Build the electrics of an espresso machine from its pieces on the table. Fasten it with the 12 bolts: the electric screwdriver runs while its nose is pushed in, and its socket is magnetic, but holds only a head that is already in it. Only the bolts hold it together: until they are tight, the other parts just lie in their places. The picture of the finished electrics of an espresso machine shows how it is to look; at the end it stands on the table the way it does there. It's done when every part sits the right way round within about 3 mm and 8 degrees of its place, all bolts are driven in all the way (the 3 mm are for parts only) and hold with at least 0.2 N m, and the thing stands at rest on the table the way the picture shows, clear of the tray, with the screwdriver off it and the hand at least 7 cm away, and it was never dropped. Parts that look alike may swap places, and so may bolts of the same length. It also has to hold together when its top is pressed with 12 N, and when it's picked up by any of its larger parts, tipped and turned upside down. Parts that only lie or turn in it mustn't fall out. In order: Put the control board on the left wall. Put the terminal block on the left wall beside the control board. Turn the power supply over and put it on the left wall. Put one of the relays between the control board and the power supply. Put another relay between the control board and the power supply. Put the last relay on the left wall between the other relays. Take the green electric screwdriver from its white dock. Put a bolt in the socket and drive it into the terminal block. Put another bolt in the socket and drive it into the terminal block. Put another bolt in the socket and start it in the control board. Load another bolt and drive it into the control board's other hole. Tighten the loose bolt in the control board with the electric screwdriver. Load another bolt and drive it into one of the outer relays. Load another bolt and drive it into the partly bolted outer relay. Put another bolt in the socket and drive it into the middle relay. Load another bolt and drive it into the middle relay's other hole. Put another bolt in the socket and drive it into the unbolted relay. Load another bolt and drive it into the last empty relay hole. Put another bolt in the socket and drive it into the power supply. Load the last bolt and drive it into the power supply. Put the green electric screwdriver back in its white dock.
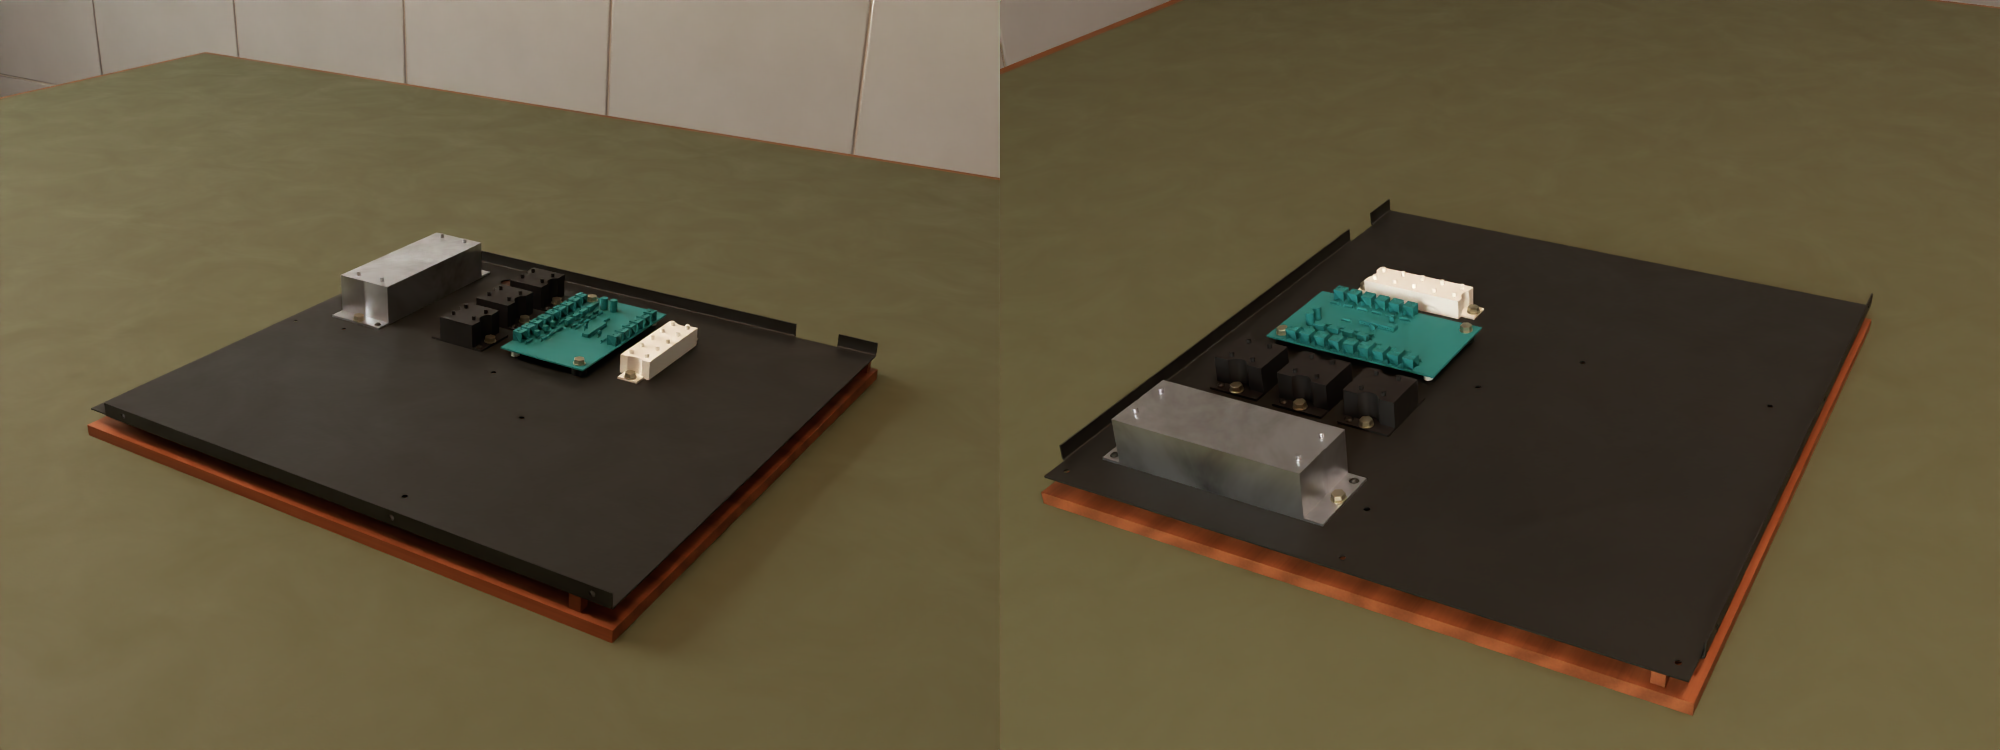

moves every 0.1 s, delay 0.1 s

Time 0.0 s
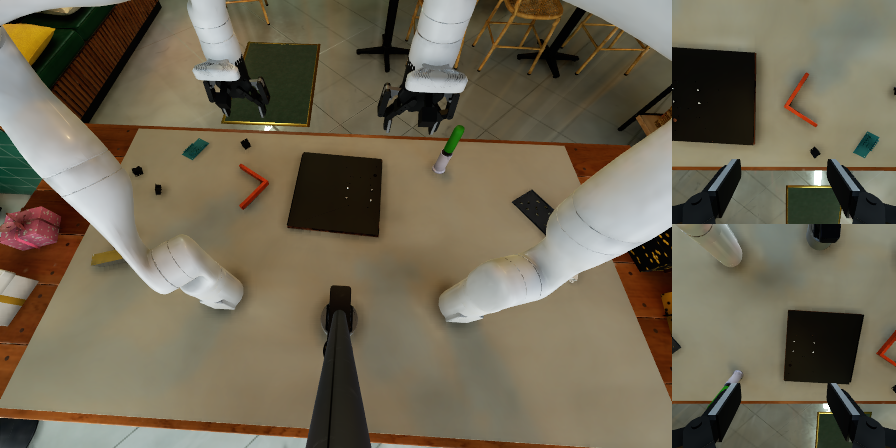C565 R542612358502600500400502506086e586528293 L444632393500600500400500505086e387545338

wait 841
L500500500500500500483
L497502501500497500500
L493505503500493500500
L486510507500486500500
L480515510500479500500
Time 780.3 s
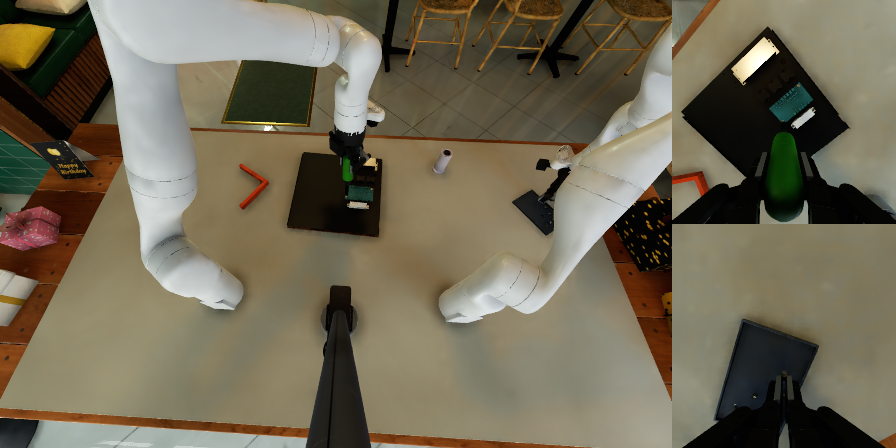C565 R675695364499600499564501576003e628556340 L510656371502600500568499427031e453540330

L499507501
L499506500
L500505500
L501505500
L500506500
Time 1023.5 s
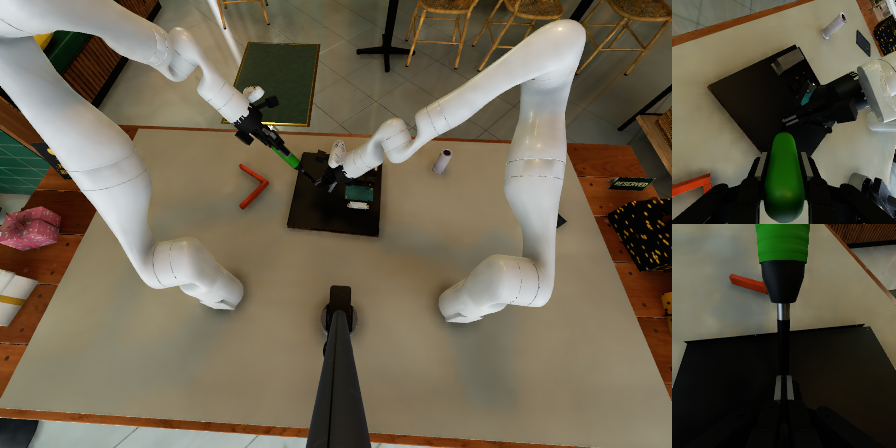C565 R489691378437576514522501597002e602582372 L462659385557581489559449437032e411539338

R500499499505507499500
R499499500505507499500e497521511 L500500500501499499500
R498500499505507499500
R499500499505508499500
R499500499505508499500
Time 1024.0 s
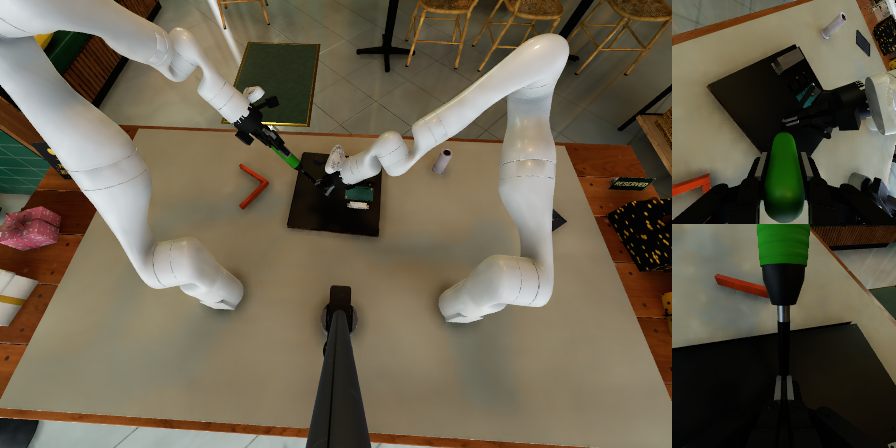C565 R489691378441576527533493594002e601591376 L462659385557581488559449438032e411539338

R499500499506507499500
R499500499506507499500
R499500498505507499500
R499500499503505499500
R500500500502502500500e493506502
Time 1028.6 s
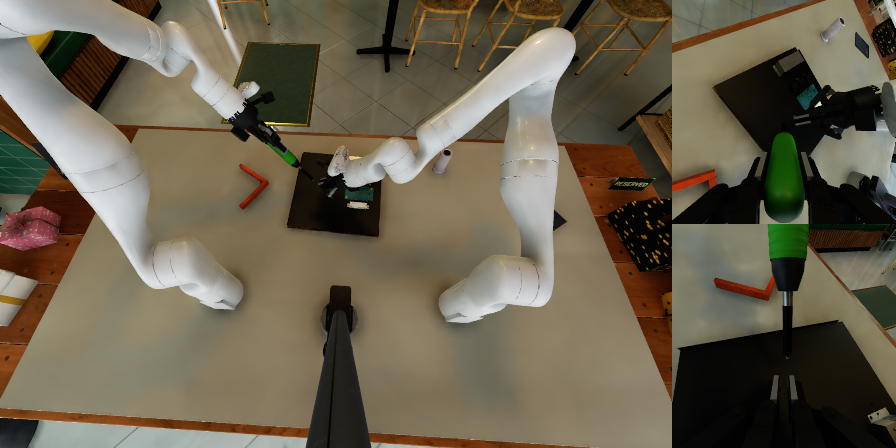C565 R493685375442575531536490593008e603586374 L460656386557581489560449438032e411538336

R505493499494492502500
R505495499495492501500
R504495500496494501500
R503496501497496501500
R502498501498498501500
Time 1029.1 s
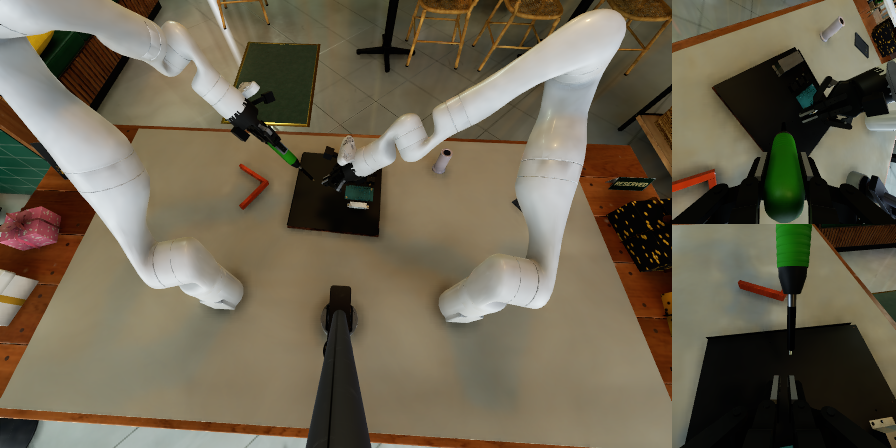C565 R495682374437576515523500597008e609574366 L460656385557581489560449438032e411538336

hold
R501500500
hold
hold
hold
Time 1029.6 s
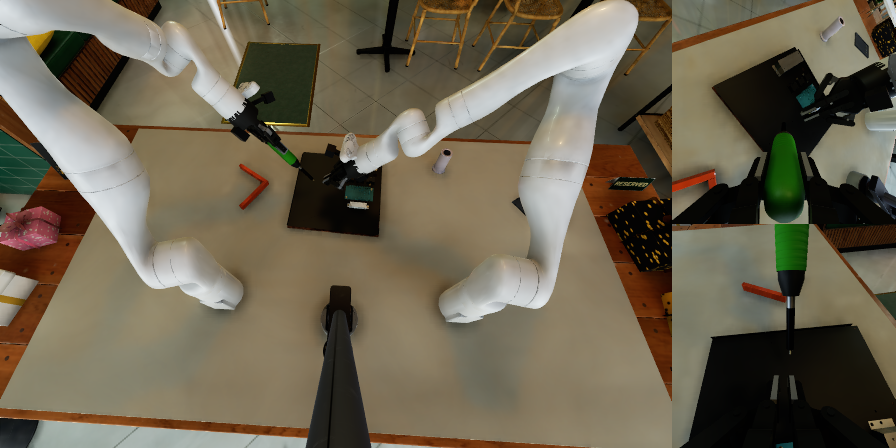C565 R496681375436576513522502598008e608570363 L460656385557581489560449438032e411538336

hold
hold
hold
hold
hold
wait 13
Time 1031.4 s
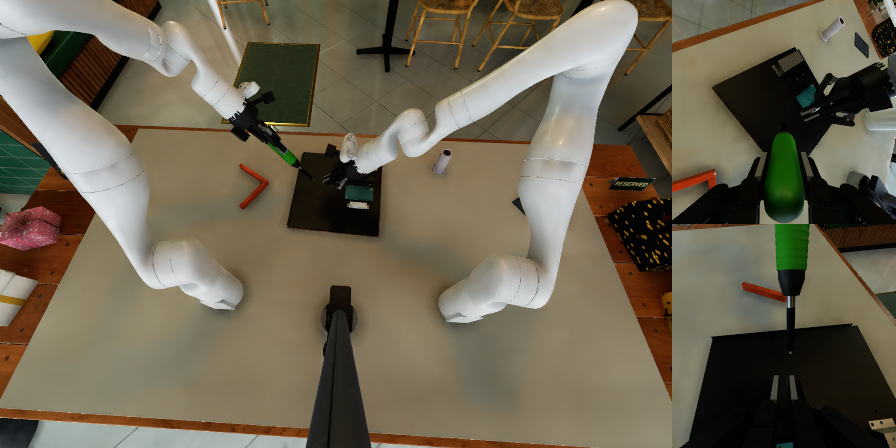C565 R496681375436576513522502598008e608570363 L460656385557581489560449438032e411538336

hold
hold
hold
hold
hold
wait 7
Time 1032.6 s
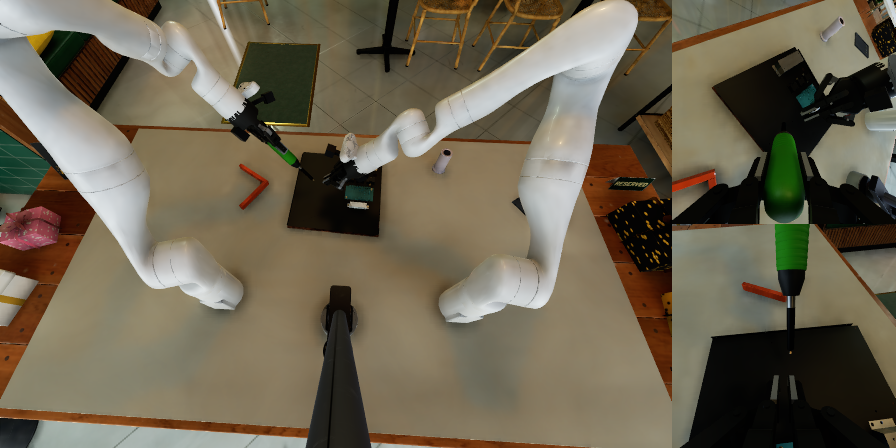C565 R496681375436576513522502598008e608570363 L460656385557581489560449438032e411538336

hold
hold
hold
hold
hold
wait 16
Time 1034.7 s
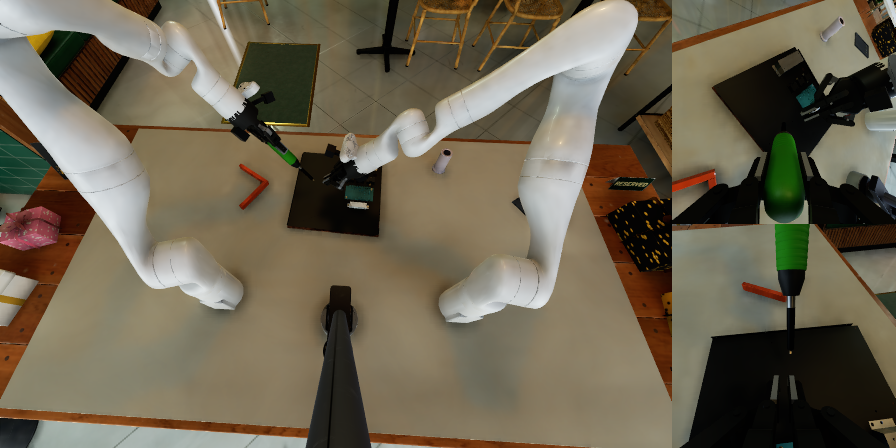C565 R496681375436576513522502598008e608570363 L460656385557581489560449438032e411538336

hold
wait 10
R500500500500499500507
R502500500 L504499500500500501500
R506500501501500500500 L510498500501500503500
R515501501503500500500e526516504 L522498500502500506500
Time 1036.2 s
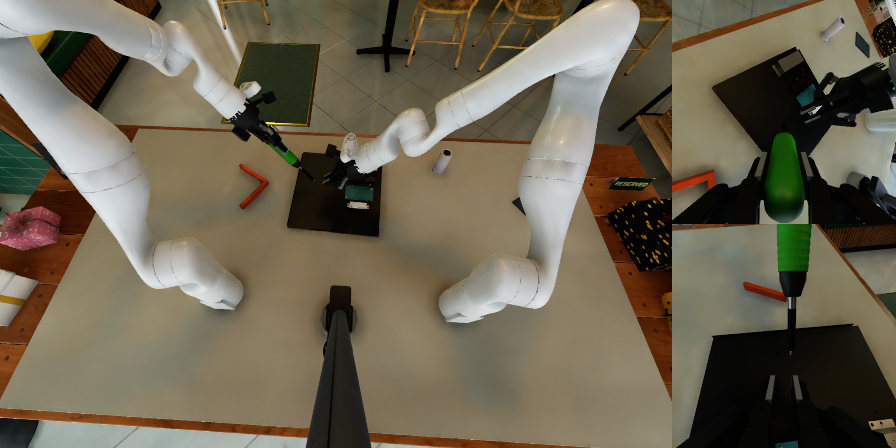C565 R497681375436576513521501598015e608569362 L462656385556582489560450438032e411538336

R523502500505499501500 L531498501502500508500
R533503501508499501500 L537498501502500510500
R541503501509498501500 L536496501503500510500
R547502501510497500500e556518483 L537496500503500510500
R550501500511497499500 L536497500503500510500
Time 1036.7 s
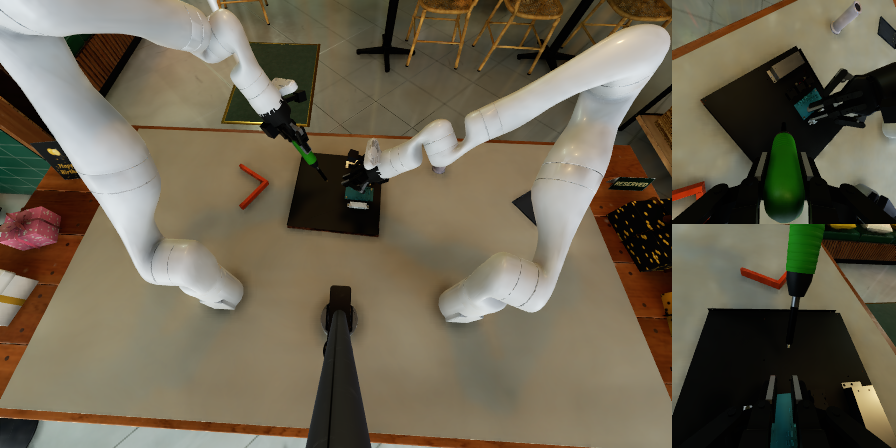C565 R514682375435573521519489598015e628579361 L479655385542591492567463436032e423536333

R552503499511497499500 L537497501502500510500
R553504499510497498500 L537496501502500510500
R553504498509496497500e541496458 L539495501503500510500
R551503497509496496500 L542496500503500511500
R552504497508496495500 L544496499503500512500
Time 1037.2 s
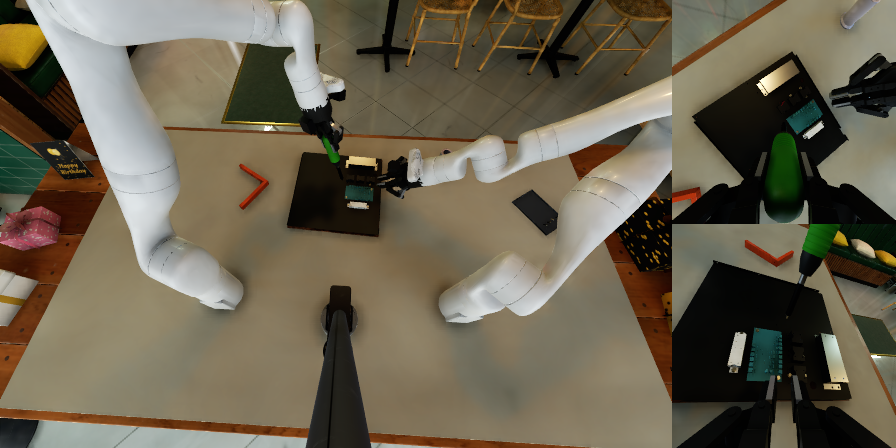C565 R542684374436571531511469594015e655582343 L499653386523597496573480435032e439537333

R553504496508496494500 L545495499503500512500
R554504496507496493500 L541497500503501511500
R552504496506495492500 L534502500503501509500
R552503497505495492500 L521504500502500505500
R551503495505495492500 L511504499501500502500
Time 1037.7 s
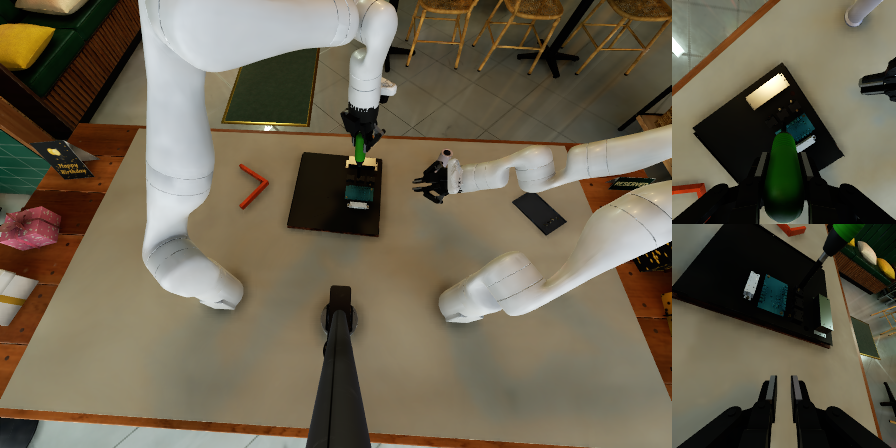C565 R571685372442573536499456590015e665572317 L520652385503600501575498434032e462546335

R552504495504495491500e490476468 L503502501
R552505494503495490500
R553504495502496490500
R552504494501496490500
R553504494500495489500
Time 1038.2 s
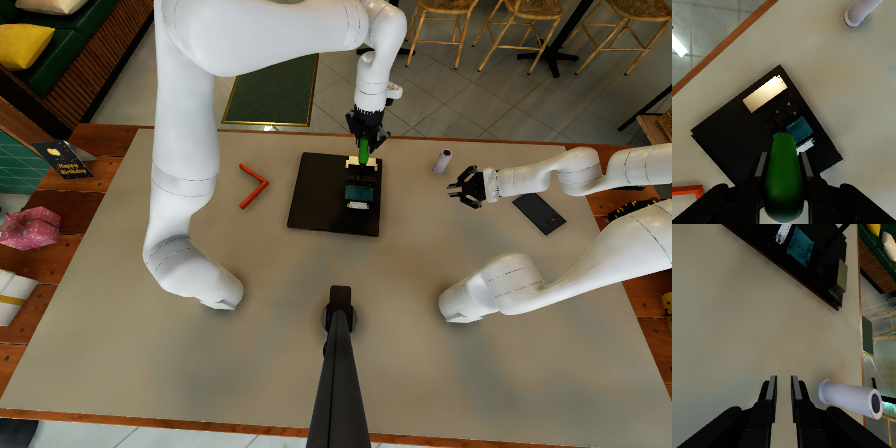C565 R599687368452580536483451586015e661560299 L522653385503600502575499434032e465547336

R553503494499495489500e479480496
R553503493498496488500
R553503492497496488500
R553503490495496488500e490492499
R554502489494496489500e496496496
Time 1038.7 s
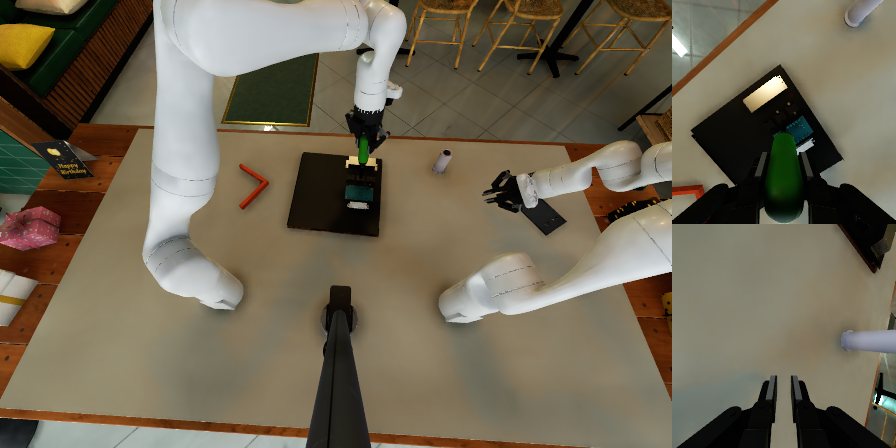C565 R628689362467589530466459585015e653552295 L522653385503600502575499434032e465547336

R553502489494497489500e500499497
R554503490493497488500e502502499
R552503491492497488500
R552503491491498489500
R550504491490498489500
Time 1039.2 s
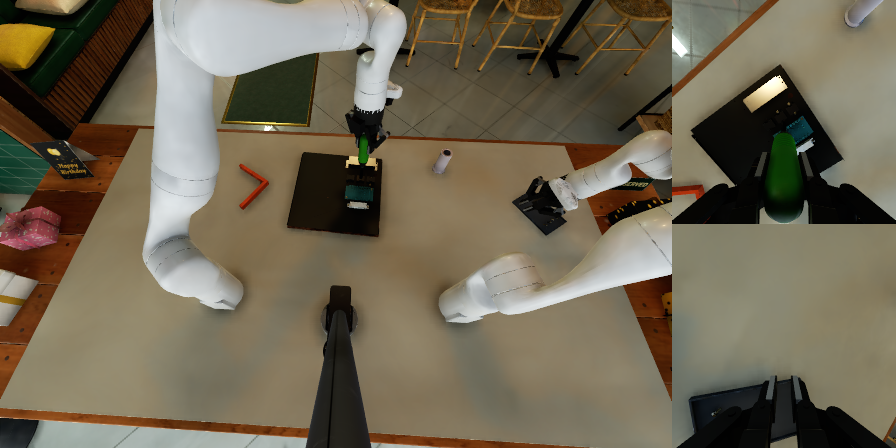C565 R657690355484597516454478586015e653552293 L522653385503600502575499434032e465547336

R549506489490498490500
R542508491490499491500
R534510493492499492500
R521509498495499495500
R511507499497500497500
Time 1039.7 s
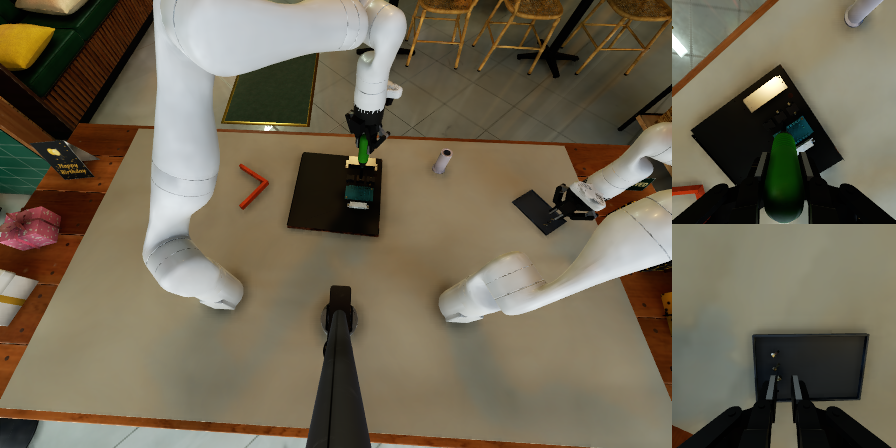C565 R680694349499600500450500587015e653554303 L522653385503600502575499434032e465547336

R503503502
hold
R500500501
hold
hold
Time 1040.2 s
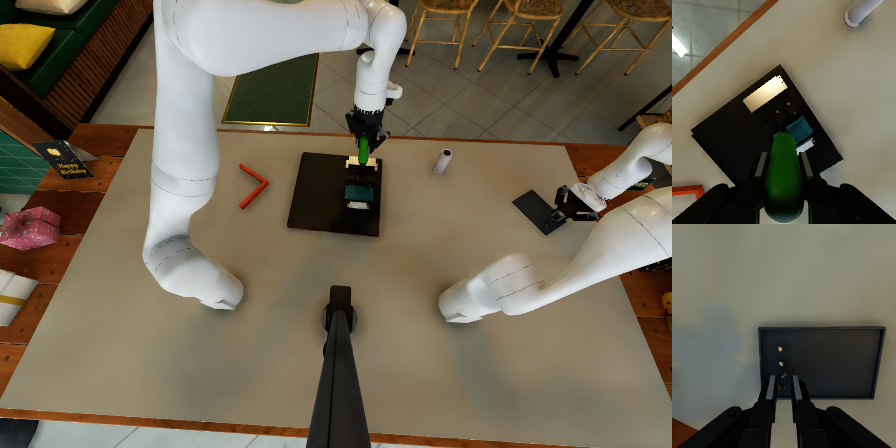C565 R682695349501600498450502587015e654556305 L522653385503600502575499434032e465547336

hold
hold
hold
hold
hold
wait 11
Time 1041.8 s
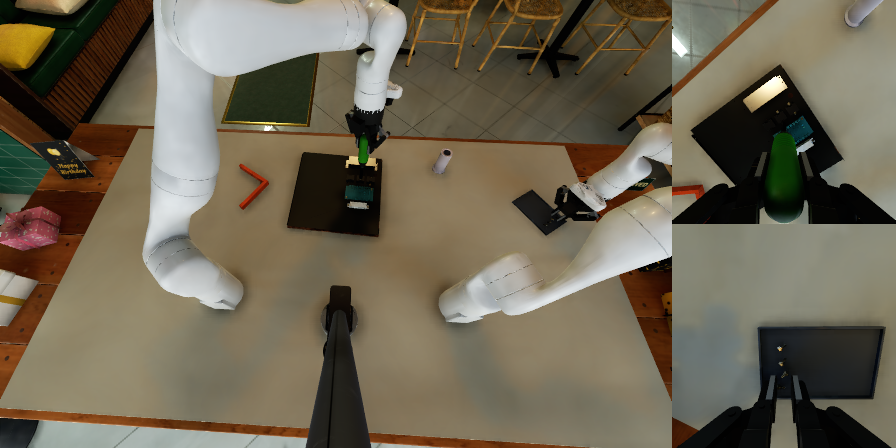C565 R682695349501600498450502587015e654555305 L522653385503600502575499434032e465547336

hold
hold
hold
hold
hold
hold
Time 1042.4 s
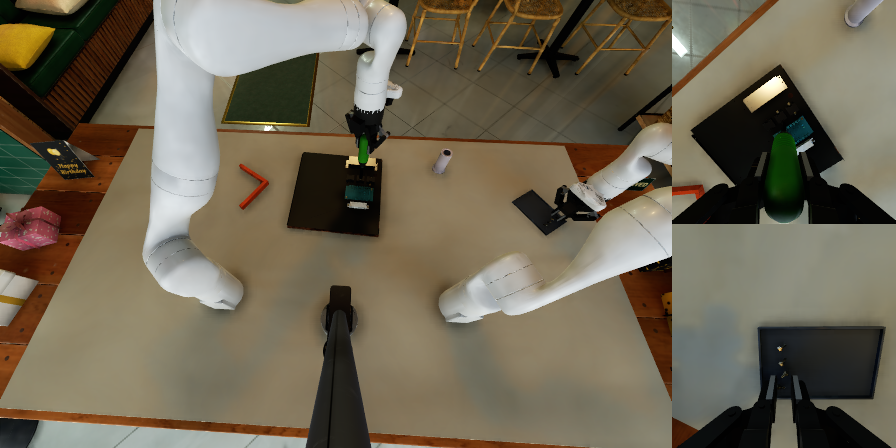C565 R682695349501600498450502587015e654555305 L522653385503600502575499434032e465547336

hold
hold
hold
hold
hold
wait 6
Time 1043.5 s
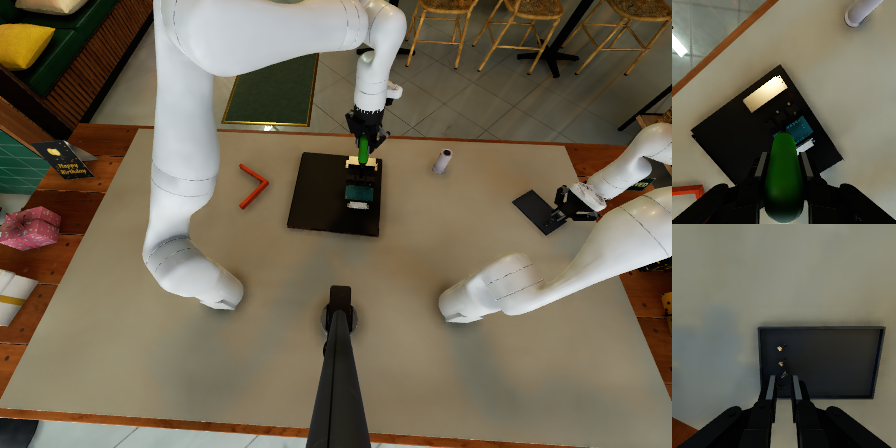C565 R682695349501600498450502587015e654555305 L522653385503600502575499434032e465547336

hold
hold
hold
hold
hold
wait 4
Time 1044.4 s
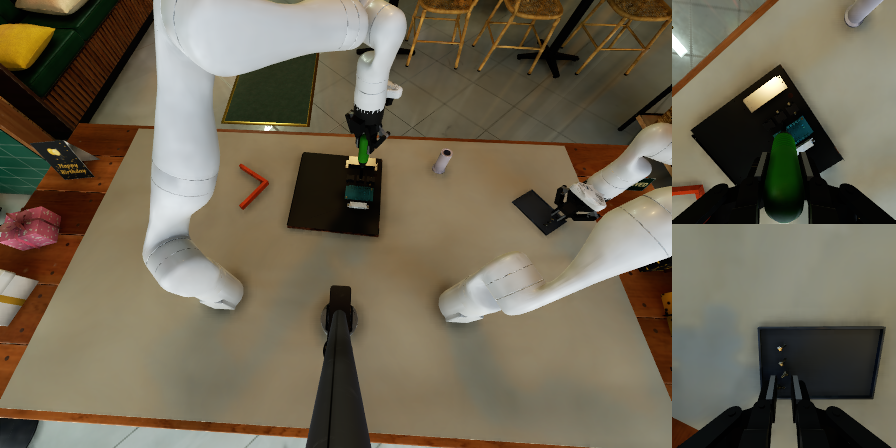C565 R682695349501600498450502587015e654555305 L522653385503600502575499434032e465547336

hold
hold
hold
hold
hold
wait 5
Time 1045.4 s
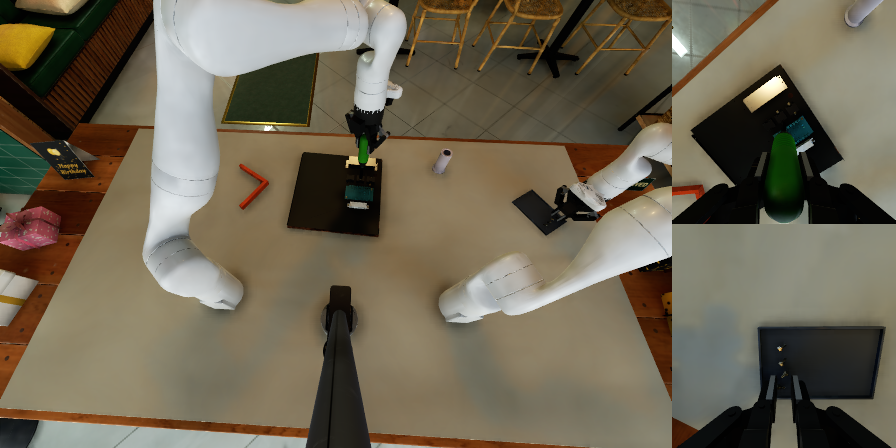C565 R682695349501600498450502587015e654555305 L522653385503600502575499434032e465547336

hold
hold
hold
hold
hold
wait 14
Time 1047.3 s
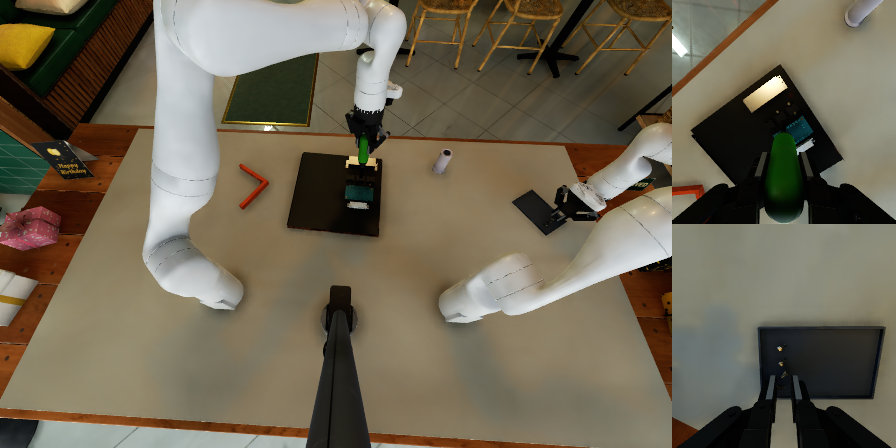C565 R682695349501600498450502587015e654555305 L522653385503600502575499434032e465547336

hold
hold
hold
hold
hold
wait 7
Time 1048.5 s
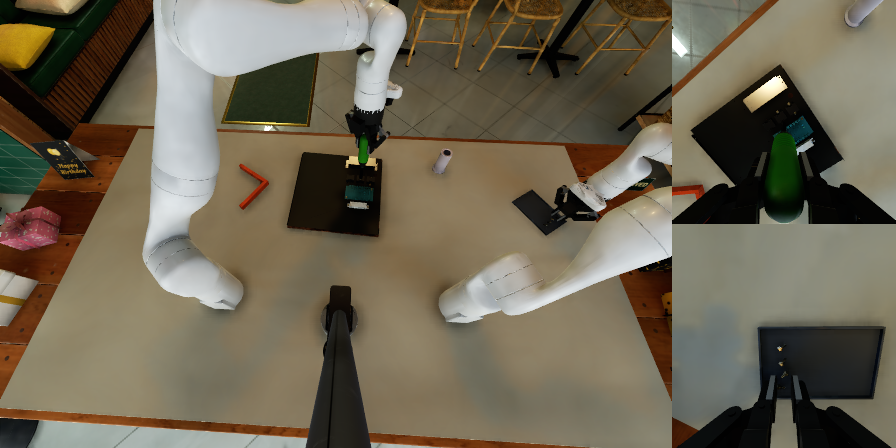C565 R682695349501600498450502587015e654555305 L522653385503600502575499434032e465547336

hold
hold
hold
hold
hold
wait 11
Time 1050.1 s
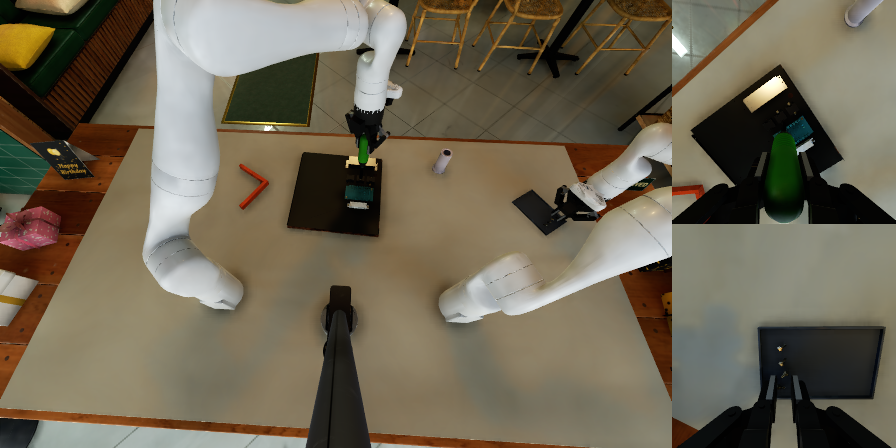C565 R682695349501600498450502587015e654555305 L522653385503600502575499434032e465547336

hold
hold
hold
hold
hold
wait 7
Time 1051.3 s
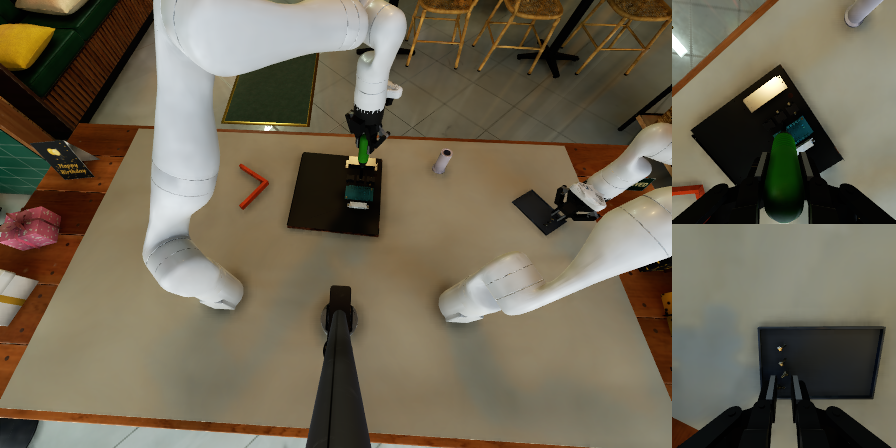C565 R682695349501600498450502587015e654555305 L522653385503600502575499434032e465547336

hold
hold
hold
hold
hold
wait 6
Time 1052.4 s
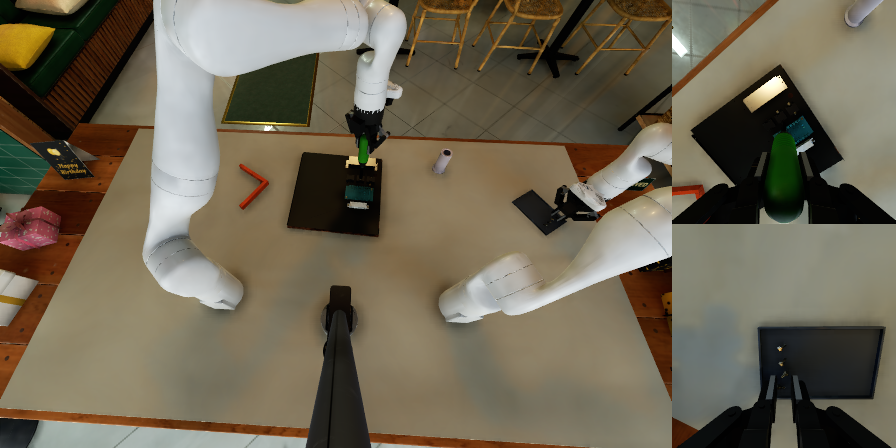C565 R682695349501600498450502587015e654555305 L522653385503600502575499434032e465547336

hold
hold
hold
hold
hold
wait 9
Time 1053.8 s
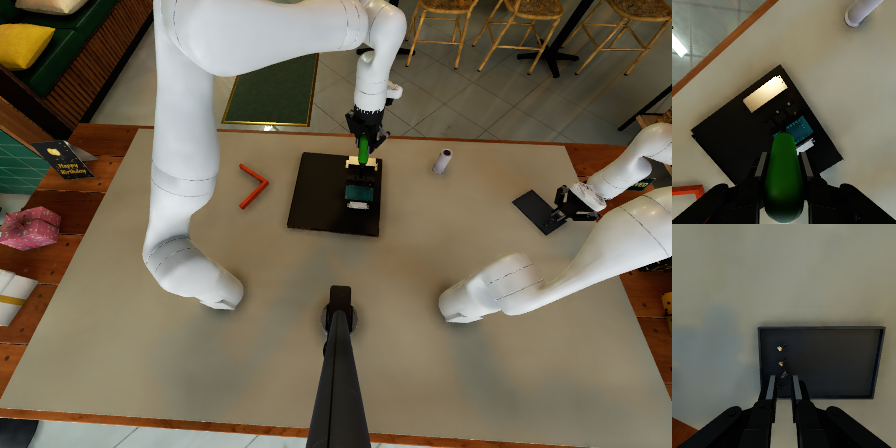C565 R682695349501600498450502587015e654555305 L522653385503600502575499434032e465547336

hold
hold
hold
hold
hold
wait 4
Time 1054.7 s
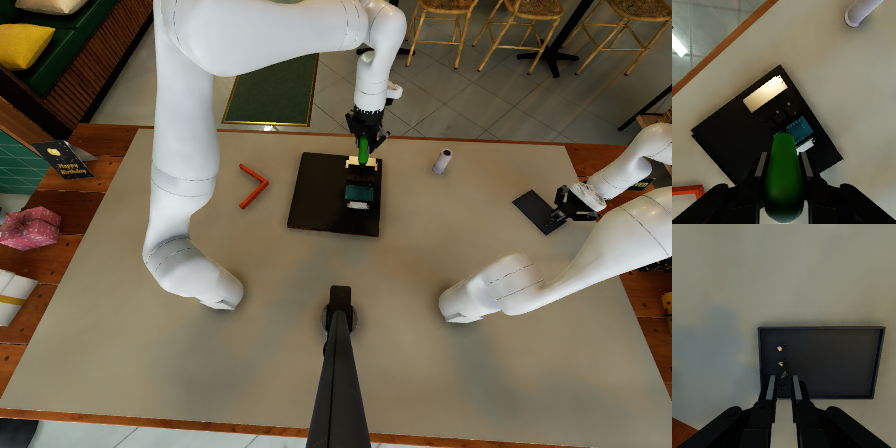C565 R682695349501600498450502587015e654555305 L522653385503600502575499434032e465547336

hold
hold
hold
hold
hold
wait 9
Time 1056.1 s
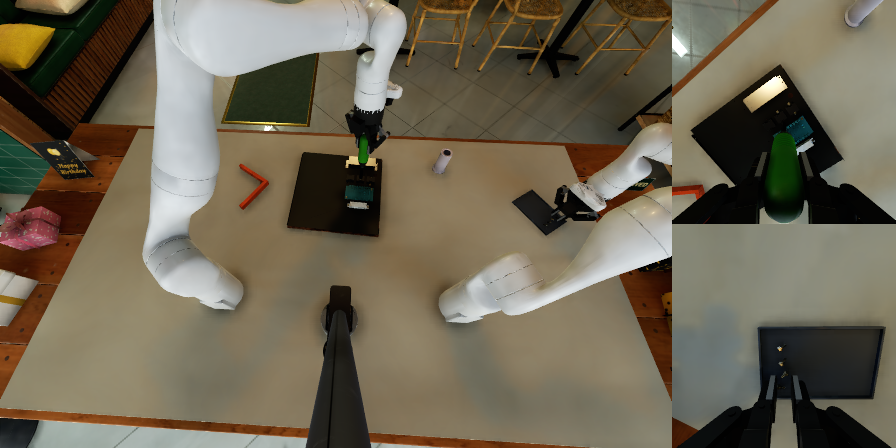C565 R682695349501600498450502587015e654555305 L522653385503600502575499434032e465547336

hold
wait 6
L500500500
R500502500500499500500 L500502500
R501504500500498500500 L500504500
R500507500500497500500 L500508499
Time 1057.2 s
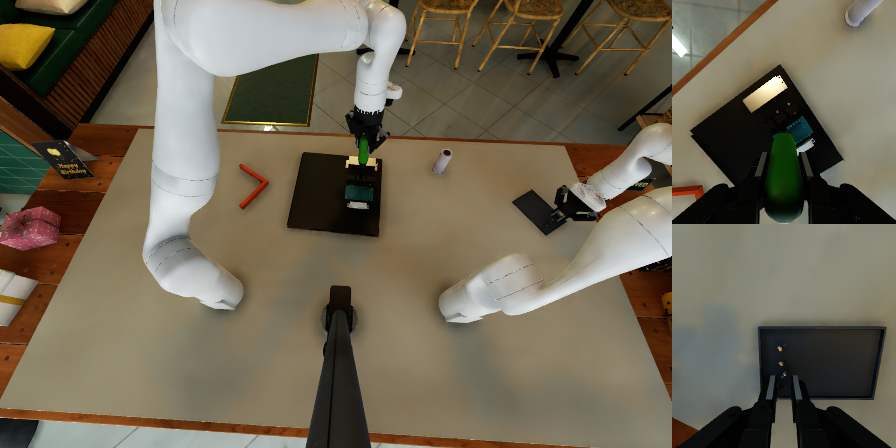C565 R682696349501600498449502586015e654556305 L522654385503600502575499434032e465547336

R500508500500497500500 L499510499
R499509500500497501500 L499510499
R499508500 L500507500
R500505500 L500504500
R500504500 L500504500
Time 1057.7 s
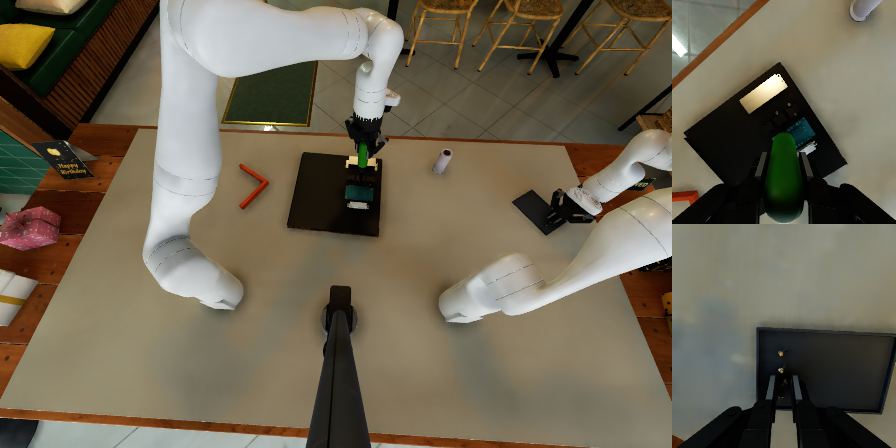C565 R682700349500600499446501584015e657558306 L522659385503600502575499434032e466548337

L500502500
R500501500500500499493 L500502500
L500502500
L500504500
L500504500
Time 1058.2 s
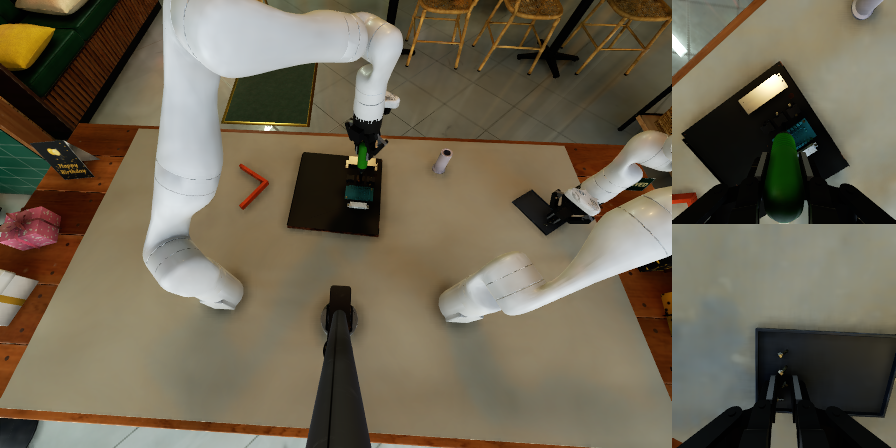C565 R682700349501600499446502584010e657558307 L522661385503600502575499434032e467549337

hold
R500501500500500501497 L500501500
hold
R499500501
R498500503
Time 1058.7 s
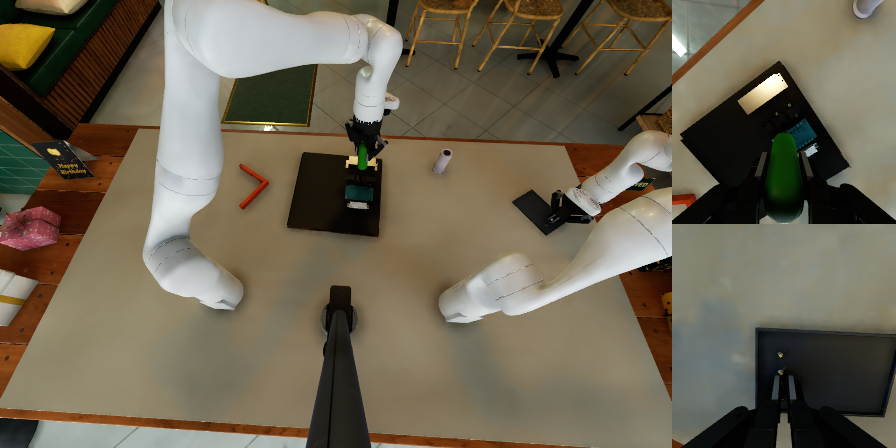C565 R682700349500600498446501584006e657559306 L522661385503600502575499434032e467549337

R496499507
R495499509
R495499509
R495500508
R496500506
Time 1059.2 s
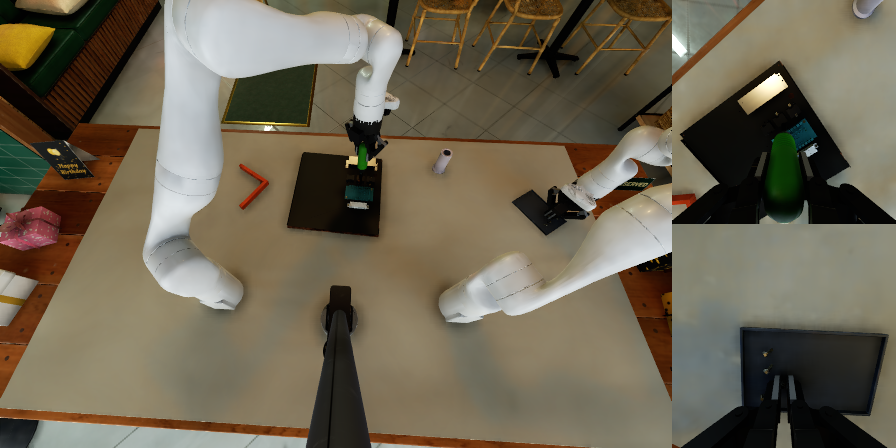C565 R680700353500600499446501584006e656559309 L522661385502600502575499434032e467549337

R497500504500500500509
hold
hold
hold
hold
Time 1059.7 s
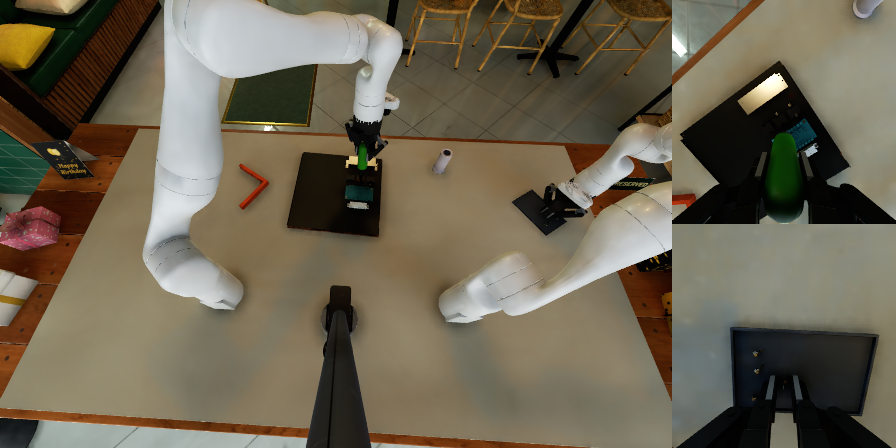C565 R679700355500600498446501584015e656559310 L522661385503600502575499434032e467549337

R500498500
R501495500500500500494
R503490502
R504488503
R505490505
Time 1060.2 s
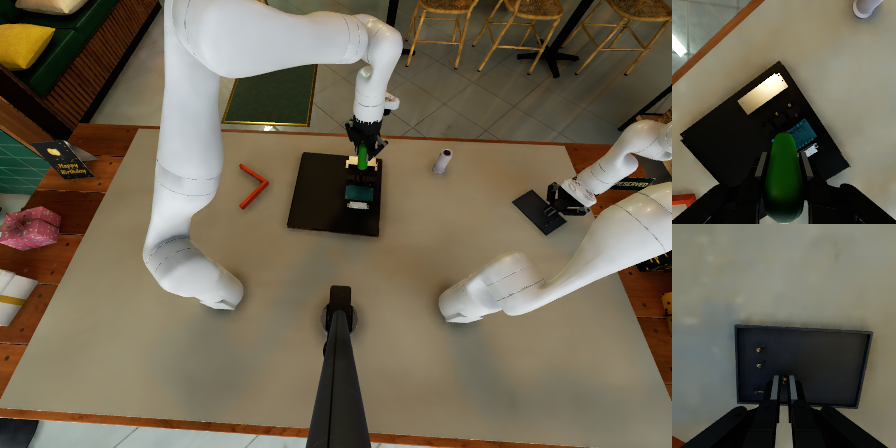C565 R679697355500600499446501584009e655558309 L522661385503600502575499434032e467549337

R505494504
hold
hold
hold
hold
hold
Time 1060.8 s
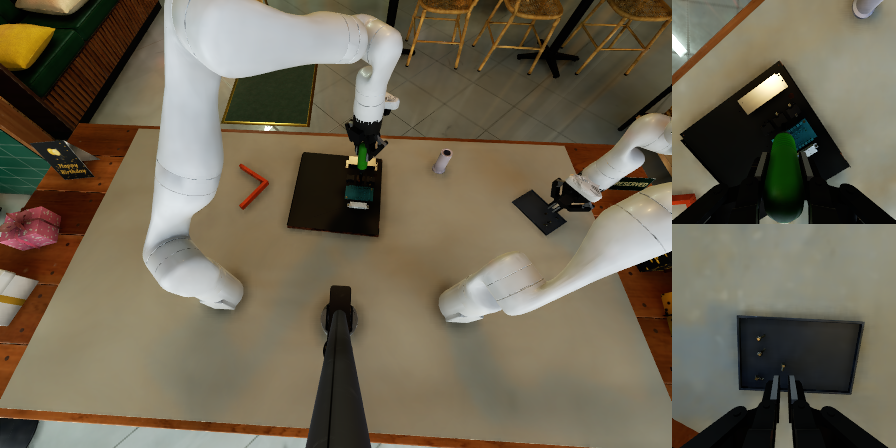C565 R681695356500600498446501584008e655557309 L522661385503600502575499434032e467549337

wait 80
L500502500
R501502500500502500500 L500503500
R501505500500505500500 L500504500
R501509500500507500500 L500506500
R501510500500507500500 L500507500
R501509500500506500500 L500506500
